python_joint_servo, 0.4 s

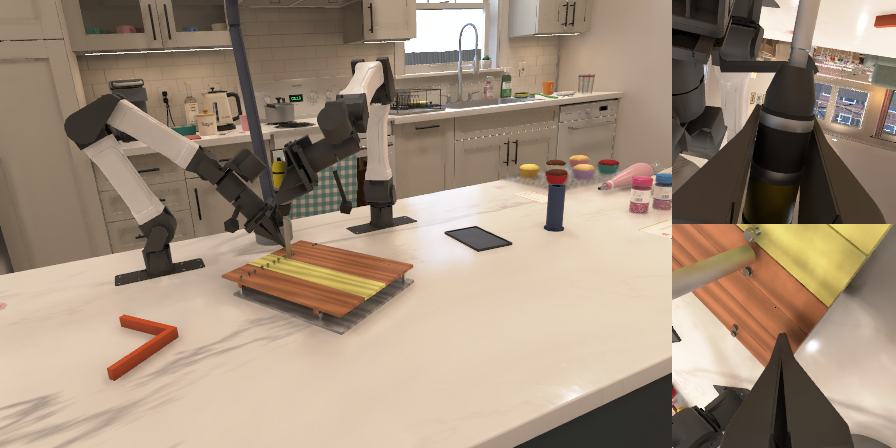R joints 79 -24 153 11 100 -79, 184 -34 53, 29 59 -76, -32 -69 -66, 0. L joints 42 -1 113 27 31 -44, 241 -42 172, -33 -86 -38, 93 -36 0, 32. Camera 1169 -317 412, -88 38 -30, 41 91 -7
right.servo_j([1.379, -0.422, 2.674, 0.192, 1.739, -1.387])
right.gripper.move(0.000)
left.servo_j([0.739, -0.020, 1.970, 0.473, 0.536, -0.775])
left.gripper.move(0.032)

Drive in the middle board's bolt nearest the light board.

left.servo_j([0.739, -0.021, 1.973, 0.468, 0.536, -0.773])
left.gripper.move(0.022)
